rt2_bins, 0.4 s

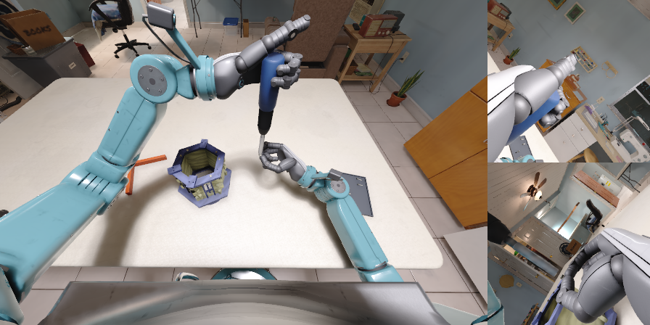R 436 -38 166, -17 97 19, 99 16 2, 0, tips 17 41 106, 19 54 108, 7 45 63. L 397 -86 398, -60 -80 0, -80 60 3, 0, tips 66 -94 80, 22 -45 80, 5 -40 77. Base. Head 0 55. Camera 168 0 524, 57 0 -82, 0 -100 0

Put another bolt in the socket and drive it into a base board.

0 128 128 127 128 128 119 255 128 128 128 128 128 128 128 128 128 128 128 128 128 128 128 255 128 128 128 128 128 128 128 128 128 128 128 128 128 128
